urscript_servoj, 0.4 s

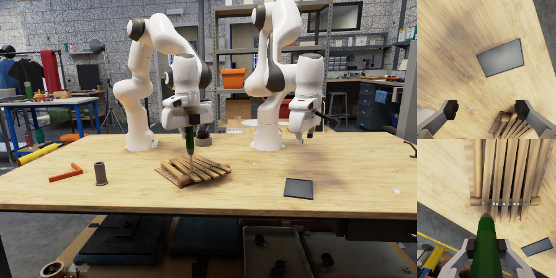R joints 69 22 -32 114 15 48 -11, 528 21 197, 1 0 -100, -65 76 0, 29. L joints -19 1 9 143 0 36 -135, 520 440 180, -1 0 -100, 82 -57 0, 80. Camera 1460 198 436, -96 -11 -26, -10 99 -4
servoj([1.2122, 0.3785, -0.5566, 1.9967, 0.2630, 0.8354, -0.1915]) # right
rq_move(163) # right
servoj([-0.3369, 0.0169, 0.1648, 2.4936, -0.0010, 0.6356, -2.3513]) # left
rq_move(0) # left

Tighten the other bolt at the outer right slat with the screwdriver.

servoj([1.2068, 0.3820, -0.5505, 2.0019, 0.2752, 0.8231, -0.2006]) # right
rq_move(255) # right
